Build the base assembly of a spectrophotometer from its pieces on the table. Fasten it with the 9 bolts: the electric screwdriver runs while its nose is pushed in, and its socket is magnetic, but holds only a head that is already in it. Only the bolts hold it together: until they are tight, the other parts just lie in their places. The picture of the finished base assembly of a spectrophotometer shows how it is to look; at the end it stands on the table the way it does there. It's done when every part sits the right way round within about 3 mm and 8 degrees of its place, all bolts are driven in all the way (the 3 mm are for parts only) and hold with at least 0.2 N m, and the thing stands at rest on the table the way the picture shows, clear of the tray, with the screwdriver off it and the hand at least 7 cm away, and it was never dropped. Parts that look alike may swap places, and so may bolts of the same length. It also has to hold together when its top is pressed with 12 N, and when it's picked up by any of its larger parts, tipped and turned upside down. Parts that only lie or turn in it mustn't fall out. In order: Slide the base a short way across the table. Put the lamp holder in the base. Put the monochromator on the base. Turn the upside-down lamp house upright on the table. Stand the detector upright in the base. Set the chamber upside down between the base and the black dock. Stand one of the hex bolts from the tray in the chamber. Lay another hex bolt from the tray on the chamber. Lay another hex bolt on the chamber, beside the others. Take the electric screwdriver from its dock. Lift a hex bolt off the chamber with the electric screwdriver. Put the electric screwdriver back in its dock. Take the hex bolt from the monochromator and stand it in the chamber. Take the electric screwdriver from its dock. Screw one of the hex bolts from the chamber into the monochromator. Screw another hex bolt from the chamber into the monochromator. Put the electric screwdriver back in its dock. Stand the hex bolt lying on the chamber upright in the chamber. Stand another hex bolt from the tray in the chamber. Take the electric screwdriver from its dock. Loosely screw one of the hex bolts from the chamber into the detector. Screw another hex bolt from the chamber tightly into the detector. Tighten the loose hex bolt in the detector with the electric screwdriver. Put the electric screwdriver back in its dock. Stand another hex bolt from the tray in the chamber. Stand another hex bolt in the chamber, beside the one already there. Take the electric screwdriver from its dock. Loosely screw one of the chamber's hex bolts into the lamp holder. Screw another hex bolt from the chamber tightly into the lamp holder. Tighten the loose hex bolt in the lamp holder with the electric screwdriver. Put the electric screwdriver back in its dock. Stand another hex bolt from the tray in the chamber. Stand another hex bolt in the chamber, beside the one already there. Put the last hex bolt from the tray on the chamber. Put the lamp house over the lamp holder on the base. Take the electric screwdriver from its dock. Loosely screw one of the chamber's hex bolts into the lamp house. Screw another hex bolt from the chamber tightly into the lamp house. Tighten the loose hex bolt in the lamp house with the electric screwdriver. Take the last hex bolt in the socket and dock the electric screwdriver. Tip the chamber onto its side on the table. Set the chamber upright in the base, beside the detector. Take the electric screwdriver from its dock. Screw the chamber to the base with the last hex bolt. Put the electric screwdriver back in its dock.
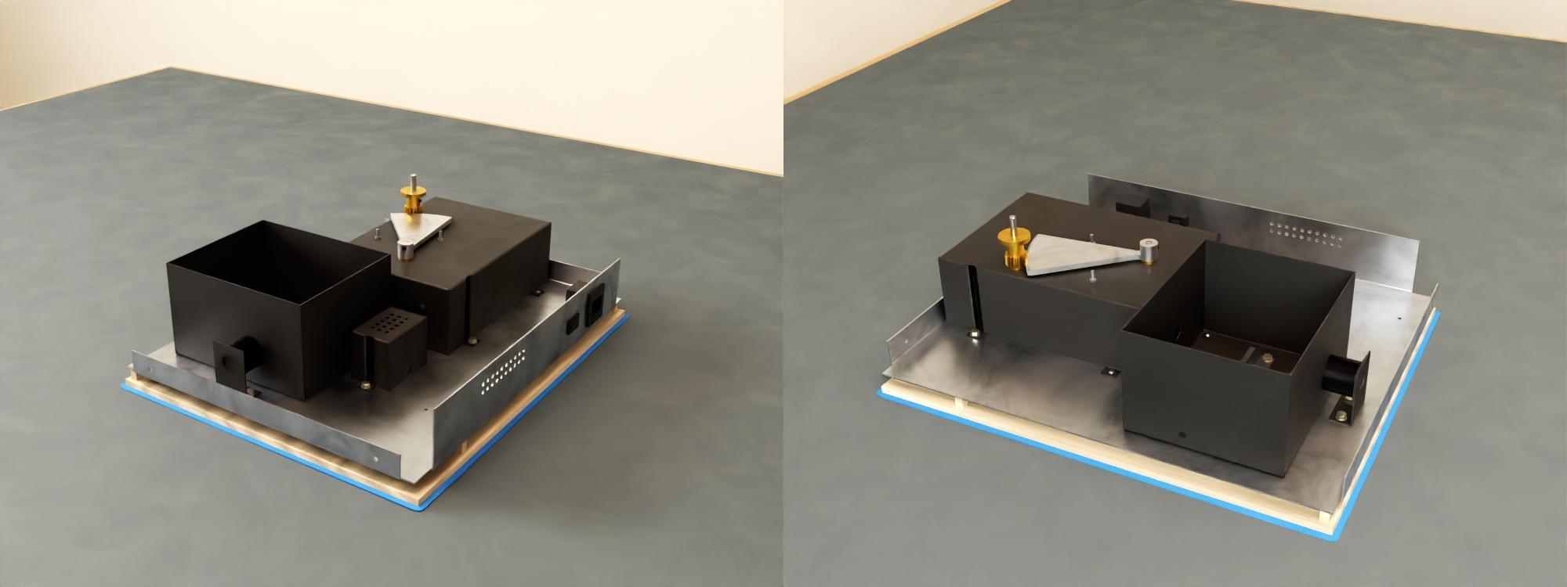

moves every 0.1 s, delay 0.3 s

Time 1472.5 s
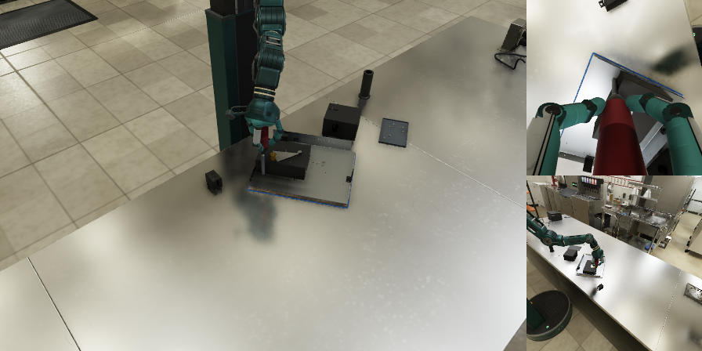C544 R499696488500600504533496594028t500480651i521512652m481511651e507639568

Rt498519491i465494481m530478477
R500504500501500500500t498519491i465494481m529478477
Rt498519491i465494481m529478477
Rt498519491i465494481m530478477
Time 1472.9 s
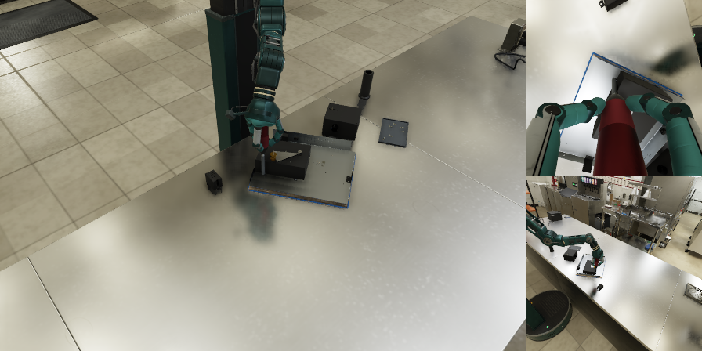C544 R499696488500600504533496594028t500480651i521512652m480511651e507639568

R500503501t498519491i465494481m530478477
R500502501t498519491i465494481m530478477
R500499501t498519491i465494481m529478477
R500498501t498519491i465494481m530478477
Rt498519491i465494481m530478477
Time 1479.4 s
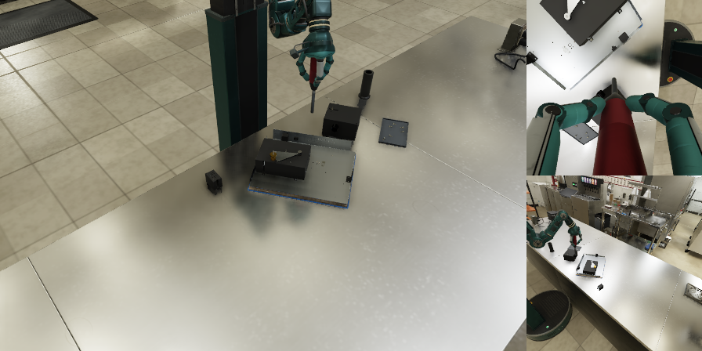C544 R544669538500600507486493599028t500479651i521512652m481511651e519652598

R534498541500484500500t499519490i465494481m530478476
R534497541500484500500t499519490i465494481m530478476
R534497541501483499500t499519491i465494481m531478476
R535498541500483499500t499519491i465494481m531477476
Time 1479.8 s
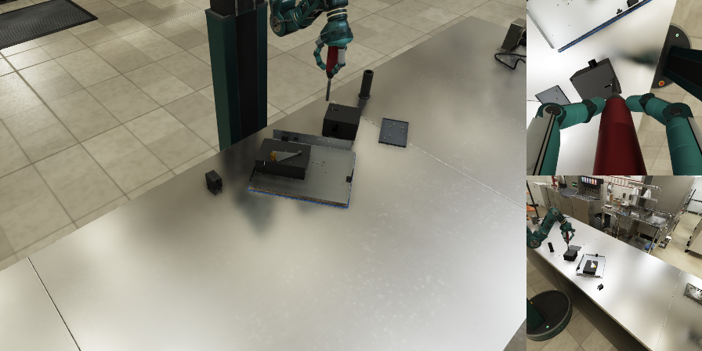C544 R559668555498600506462494592028t500479651i521512652m481511651e521653605

R535498542500483499500t499519491i465494481m531477476
R534497542500483499500t499519490i465494481m530478476
R534497542500483499500t499519490i465494481m530478476
R535497542500484500500t499519491i465494481m531477476
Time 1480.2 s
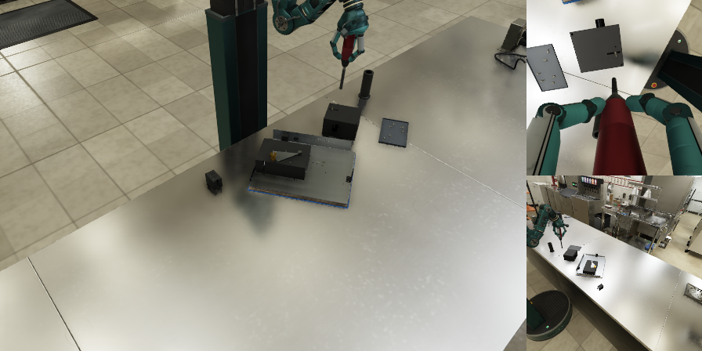C544 R574668572497600504441495581028t500479651i521512652m481511651e524653609

R535497541500484500500t499519491i465494481m531477476
R534497541499484499500t499519491i465494481m531477476
R531498538499484499500t499519490i465494481m530478476
R528498534500486499500t499519490i465494481m530478476
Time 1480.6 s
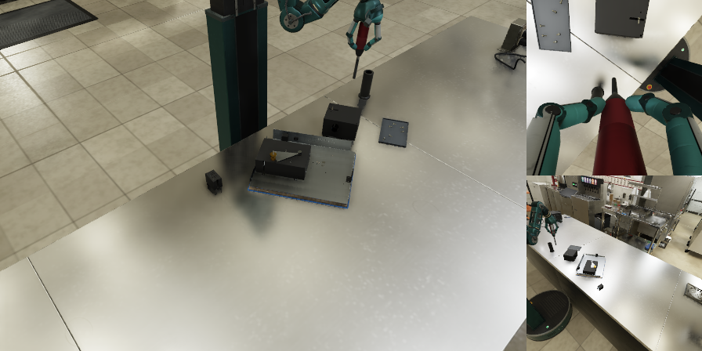C544 R589667590495600503423495564028t500479651i521512652m481511651e532652612

R520503524500490499500t499519490i465494480m531477475
R511508514500495499500t499519490i465494480m531477475
R504508505501498499500t499519491i465494481m531478476
Rt499519490i465494481m530478476
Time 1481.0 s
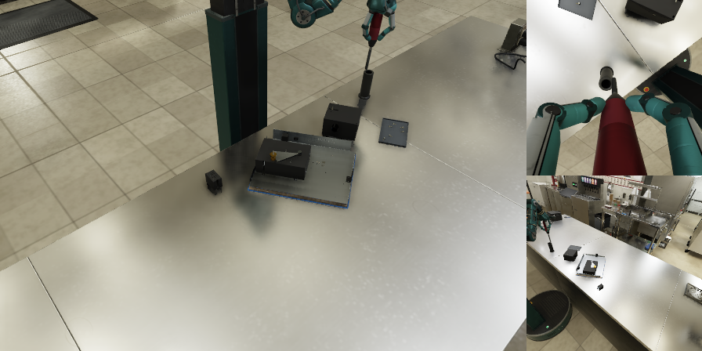C544 R603666605496600500411496545028t500479651i521512652m481511651e538650616

Rt499519490i465494481m530478476
Rt499519491i465494481m531477476
Rt499519491i465494481m531477476
Rt499519490i465494481m531478476
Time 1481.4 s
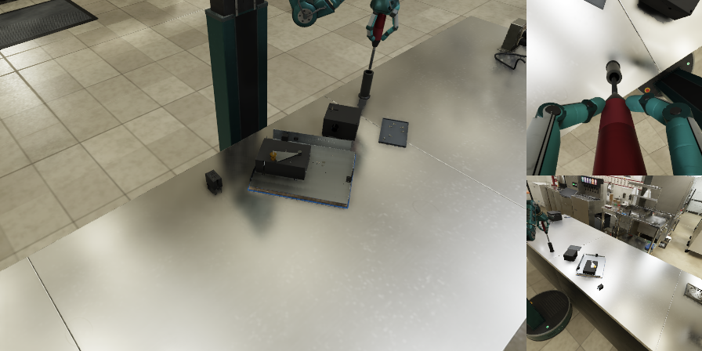C544 R604669607496600501410496543028t500479651i521512652m481511651e537650617

Rt499519490i465494481m530478476
Rt499519490i465494481m531478476
Rt499519490i465494481m531477476
Rt499519491i465494481m531477476
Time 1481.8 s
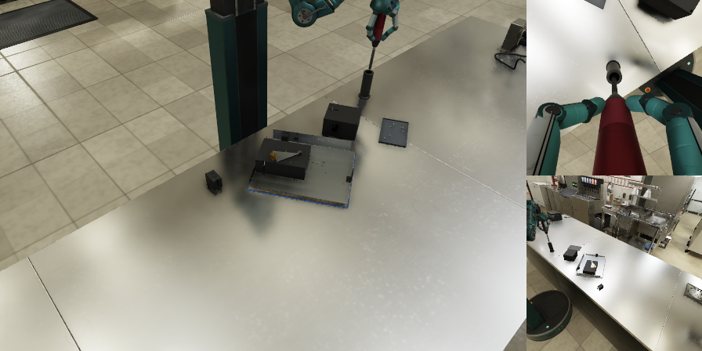C544 R604669607497600501410497543028t500479651i521512652m481511651e537650617

Rt499519490i465494481m531478476
Rt499519490i465494481m530478476
Rt499519490i465494481m531478476
Rt499519490i465494481m531478476
Rt499519490i465494481m531478476
Rt499519490i465494481m531478476
Rt499519490i465494481m531478476
Rt499519490i465494481m531478476
Rt499519490i465494481m531478476
Rt499519490i465494481m531478476
Rt499519490i465494481m531478476
Rt499519490i465494481m531478476
Rt499519490i465494481m531478476
Rt499519490i465494481m531478476
Rt499519490i465494481m531478476
Rt499519490i465494481m531478476
Rt499519490i465494481m531478476
Rt499519490i465494481m531478476
Rt499519490i465494481m531478476
Rt499519490i465494481m531478476
Rt499519490i465494481m531478476
Rt499519490i465494481m531478476
Rt499519490i465494481m531478476
Rt499519490i465494481m531478476
Rt499519490i465494481m531478476
R500502501t499519490i465494481m531478476
R499511501t499519490i465494481m531478476
R499523501t499519490i465494481m531478476
R499535500t499519490i465494481m531478476
R500541500t499519490i465494481m531478476
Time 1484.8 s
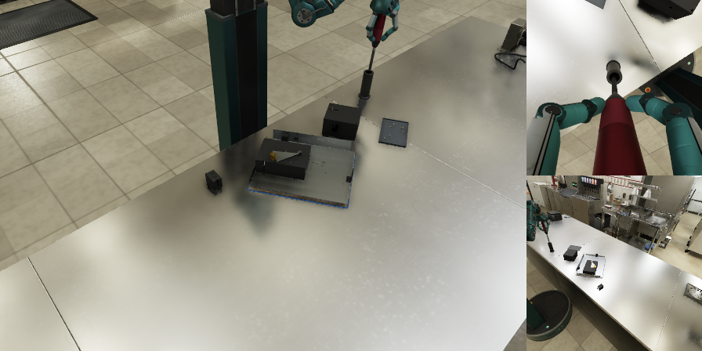C544 R604671607496600501410496543028t500479651i521512652m481511651e536651617

R499542500t499519490i465494481m531478476
R499536500t499519490i465494481m531478476
R499526500t499519490i465494481m531478476
R500516500t499519490i465494481m531478476
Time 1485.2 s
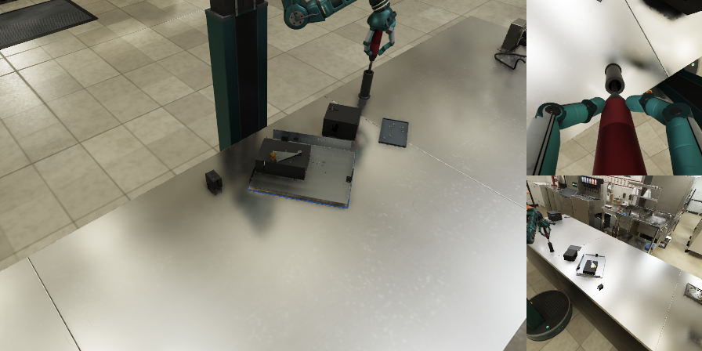C544 R604688607496600501410496543028t500479651i521512652m481511651e529653617

R500511500t499519490i465494481m531478476
R500508500t499519490i465494481m531478476
R500504501t499519490i465494481m531478476
Rt499519491i465493481m531478476
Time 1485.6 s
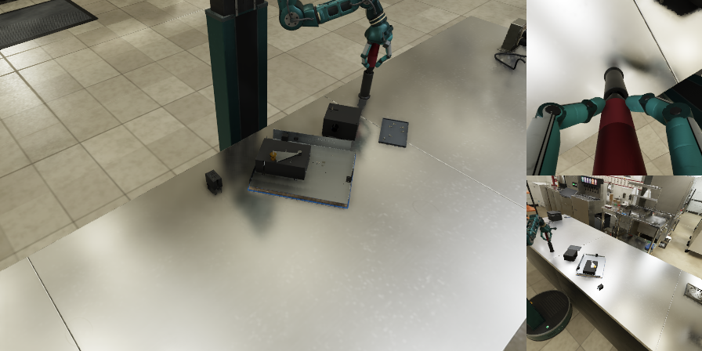C544 R604697607496600501410496543028t500480651i521512652m481511651e526653617

Rt499519490i465493480m531478475
Rt499519490i465493480m531478475
R501501500t499515493i471492485m526482482
Rt500506498i489497496m511492495
Rt500499500i500500501m500500501
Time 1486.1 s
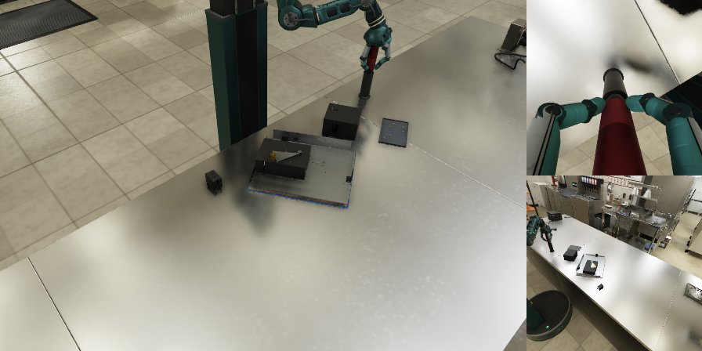C544 R604699607496600501410496543028t500480651i521512652m481511651e525653617

Rt500499500i501500500m499500500
Rt500498500i501501500m499501500
Rt500498499i501501499m499501499
Rt500494500i503502500m496502500
Rt500492501i505503500m494504500
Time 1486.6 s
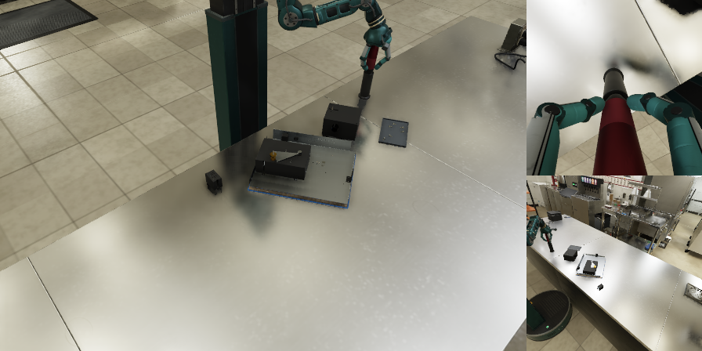C544 R604698607497600501410497543032t500478652i523513652m479512652e525653617

Rt500493501i505503500
Ri502501500
Rt500497500i501501500m498501500
Rt500493500i504503500m494503500
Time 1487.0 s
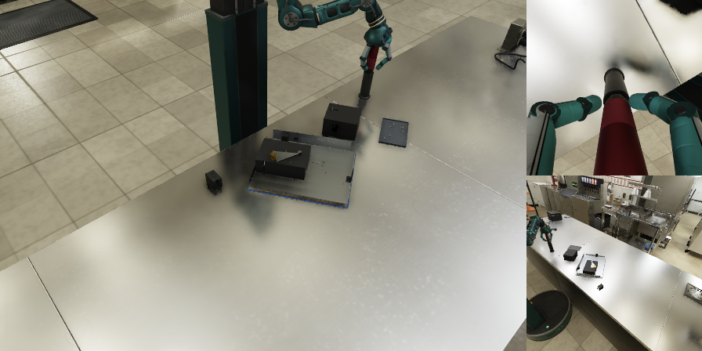C544 R604699607497600501410497543043t500471652i527516652m474515652e525653617

hold
hold
hold
hold
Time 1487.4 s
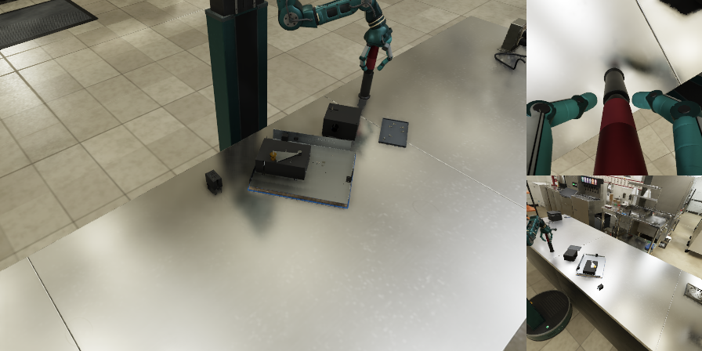C544 R604699607497600501410497543053t500465652i530518652m470517652e525653617

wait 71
R500499500
R500496500
R501491500
R501482500
R501474500
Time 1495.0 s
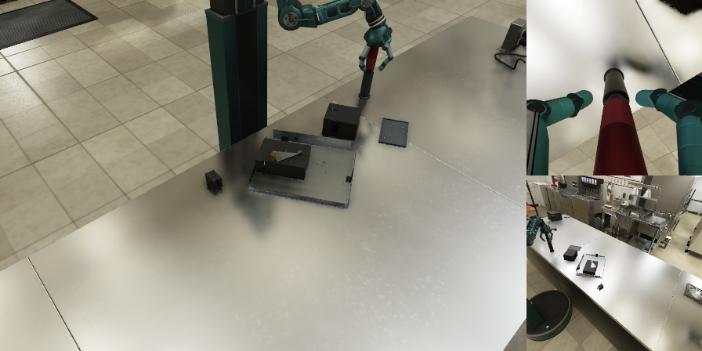C544 R604698607497600501410497543059t500462652i533519652m467519652e525653617

R501465500
R501457500
R502454500
R502457500
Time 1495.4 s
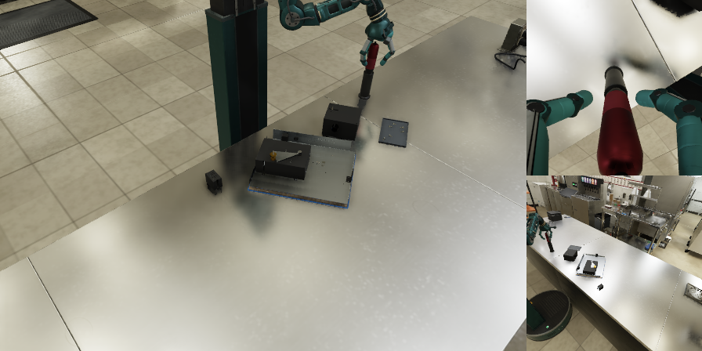C544 R604690607497600501410497543059t500462652i533519652m467519652e529653617

R502466500
R501476500
R500487500
hold
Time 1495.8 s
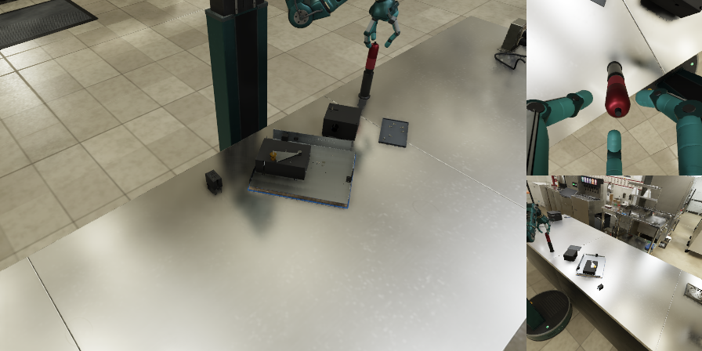C544 R605671607497600501410497543059t500462652i533519652m467519652e537650617

R500499500
hold
hold
Rt500498501i502501501m498501501
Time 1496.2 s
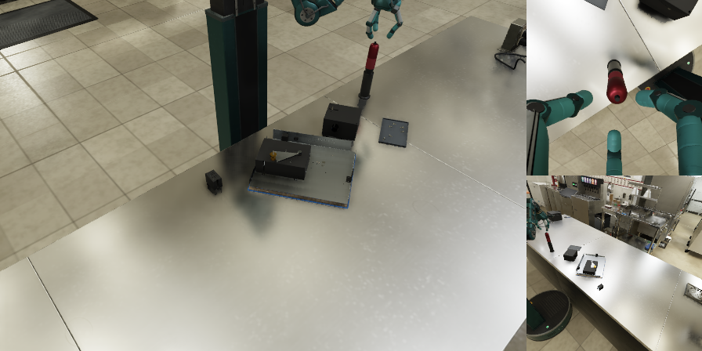C544 R605666607497600501410497543059t500462652i533519652m467519652e540649617

Rt500488503i510506503m490506503
Rt500473504i524514504m476514504
Rt500461501i534520500m469518501
Rt500468498i530518497m470517497
Rt500481497
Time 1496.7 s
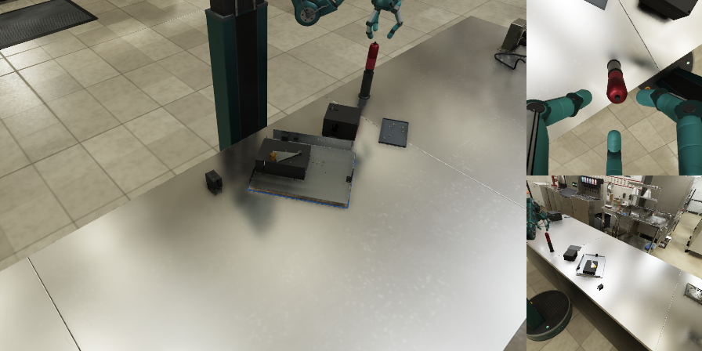C544 R605666607497600501410497543072t500455654i538522654m462522654e540649617

Rt500490497m490506497
hold
hold
Rt500500499
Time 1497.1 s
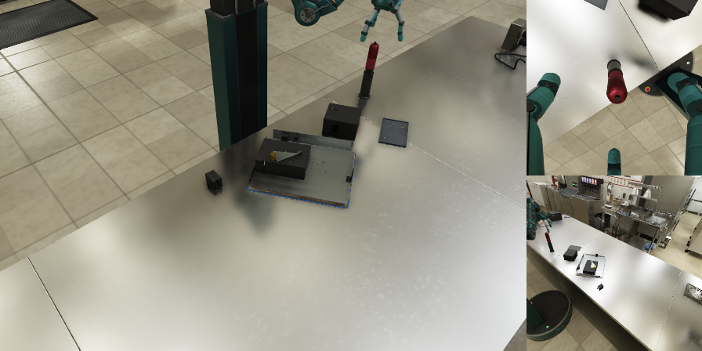C544 R605666607497600501410497543147t500418654i571541653m429541653e540649617

Rt500501500
hold
Rt500502500m501500500
Rt500507500i495497500m506497500
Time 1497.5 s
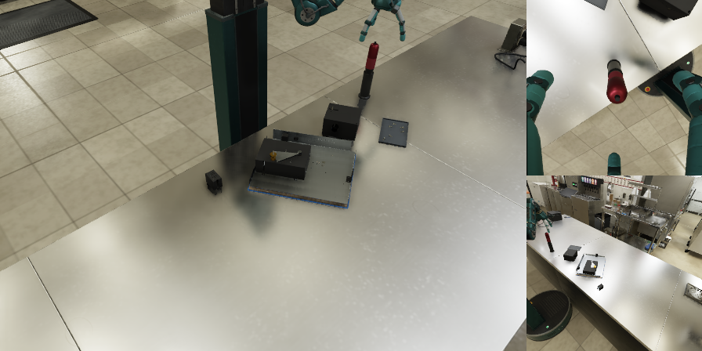C544 R605666607497600501410497543148t500416652i572542653m427542652e540649617

Rt500513500i490494500m510494500
Rt500512500i490494500m510494500
Rt500509500i491495500m510494500
Rt500505500i491495500m510494500
Rt500504500i491495500m510494500
Rt500505500i491495500m510494500
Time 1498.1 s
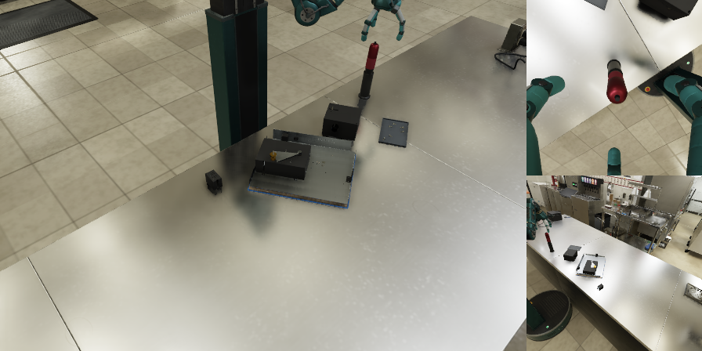C544 R605666607497600501410497543124t500430652i561535653m439535653e540649617

Rt500507500i491495500m510494500
Rt500508500i490495500m510494500
Rt500508500i490494500m510494500
Rt500508500i490494499m510494496
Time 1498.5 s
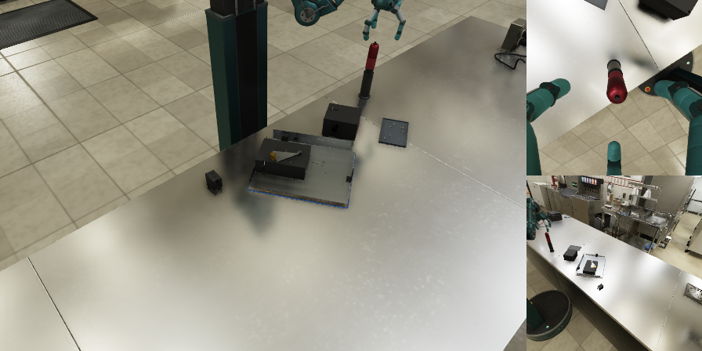C544 R605666607497600501410497543103t500436653i551529653m451528653e540649617

Rt500508500i490494494m510494491
Rt500508500i490494490m510494487
Rt500510499i489494485m510494487
Rt500512494i490494489m510494492
